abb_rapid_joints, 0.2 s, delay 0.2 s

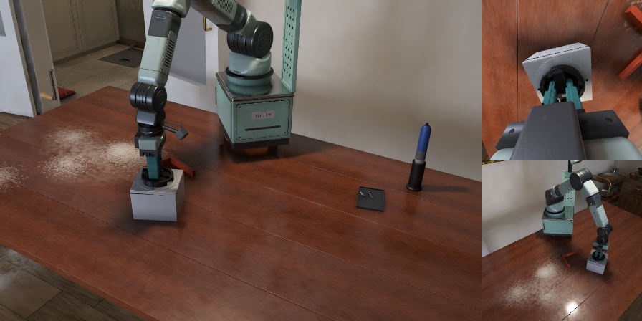R joints -38 48 8 99 -11 33 73, 361 320 121, 0 -1 -100, -33 -94 1, 20. Camera 419 1519 820, -21 -85 -49, -97 24 1
MoveAbsJ [-38.2,48.4,8.2,99.2,-11.2,33.4,72.7], vmax, fine, tool0;
g_MoveTo 19.7;

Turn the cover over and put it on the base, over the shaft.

MoveAbsJ [-37.3,48.7,8.9,98.9,-12.1,33.9,69.8], vmax, fine, tool0;
g_MoveTo 15.4;
